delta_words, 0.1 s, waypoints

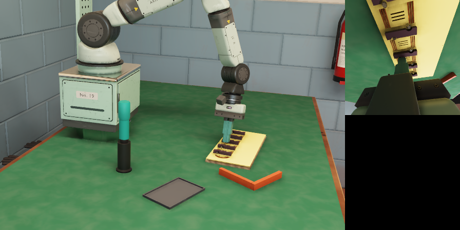R 205 515 1364, -9 97 -22, 93 0 -36, 0. Camera 552, 1 31 95, 100 -4 0

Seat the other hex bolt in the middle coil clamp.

R left 1 down 1 near 2 tipaway 0 open 2
